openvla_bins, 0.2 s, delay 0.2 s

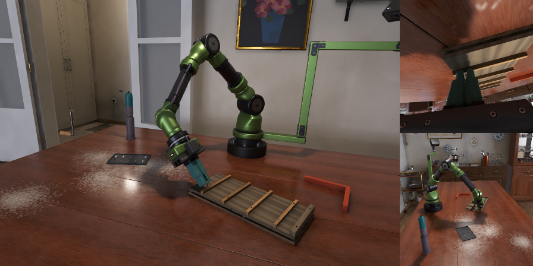R 10 138 703, 53 84 -15, 66 -28 70, 6. Camera 371, 3 -96 -27

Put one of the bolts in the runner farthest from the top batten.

128 129 128 128 128 128 0
